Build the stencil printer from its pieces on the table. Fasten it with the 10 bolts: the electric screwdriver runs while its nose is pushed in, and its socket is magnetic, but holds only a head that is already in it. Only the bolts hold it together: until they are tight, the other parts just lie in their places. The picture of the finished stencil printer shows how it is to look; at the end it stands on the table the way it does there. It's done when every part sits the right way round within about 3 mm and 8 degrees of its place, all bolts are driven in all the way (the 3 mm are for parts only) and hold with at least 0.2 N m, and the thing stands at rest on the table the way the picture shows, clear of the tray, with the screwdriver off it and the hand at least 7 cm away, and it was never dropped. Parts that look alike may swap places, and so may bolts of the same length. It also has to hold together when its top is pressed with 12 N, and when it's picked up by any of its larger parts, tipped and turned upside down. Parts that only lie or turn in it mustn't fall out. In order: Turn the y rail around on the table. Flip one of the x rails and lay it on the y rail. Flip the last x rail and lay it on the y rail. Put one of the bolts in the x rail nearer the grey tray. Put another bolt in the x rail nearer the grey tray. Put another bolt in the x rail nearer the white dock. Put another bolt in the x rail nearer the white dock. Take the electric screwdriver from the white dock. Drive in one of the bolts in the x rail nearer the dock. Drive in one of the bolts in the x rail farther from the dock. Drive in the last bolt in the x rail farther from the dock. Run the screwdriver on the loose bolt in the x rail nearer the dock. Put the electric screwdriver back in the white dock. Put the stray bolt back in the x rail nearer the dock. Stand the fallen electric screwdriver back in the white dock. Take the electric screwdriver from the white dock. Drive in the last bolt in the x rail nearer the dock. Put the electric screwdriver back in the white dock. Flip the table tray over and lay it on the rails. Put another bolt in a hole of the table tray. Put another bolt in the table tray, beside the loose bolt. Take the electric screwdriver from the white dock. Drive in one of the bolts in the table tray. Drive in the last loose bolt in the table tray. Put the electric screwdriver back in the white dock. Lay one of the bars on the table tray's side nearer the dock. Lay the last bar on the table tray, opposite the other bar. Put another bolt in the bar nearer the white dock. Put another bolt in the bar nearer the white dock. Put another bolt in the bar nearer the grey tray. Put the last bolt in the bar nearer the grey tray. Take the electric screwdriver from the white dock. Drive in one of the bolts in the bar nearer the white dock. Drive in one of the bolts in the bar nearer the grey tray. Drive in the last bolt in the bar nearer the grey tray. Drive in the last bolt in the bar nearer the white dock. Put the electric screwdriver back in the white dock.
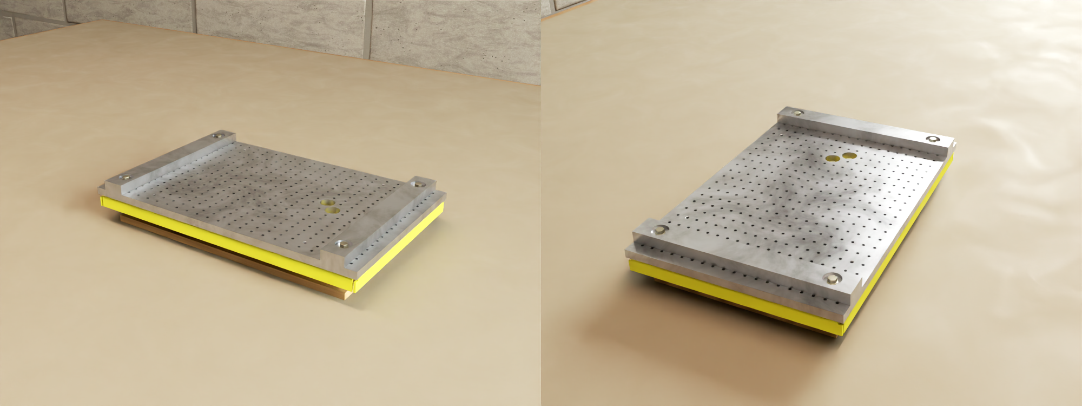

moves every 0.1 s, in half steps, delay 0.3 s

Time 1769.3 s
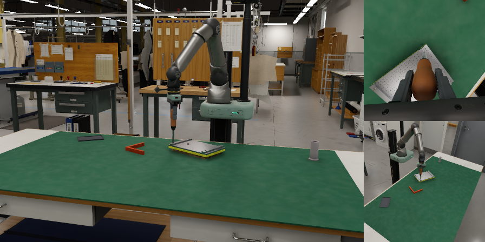C511 R494593714500600500471500596034e543472758

hold
R500510500
hold
hold
R500510500
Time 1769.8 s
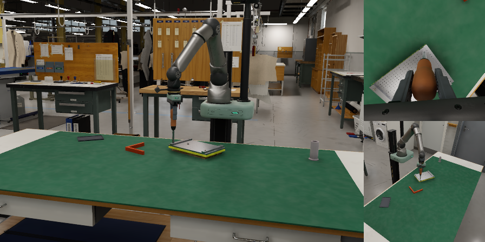C511 R494593714500600500471500596034e543472758

hold
hold
hold
hold
hold
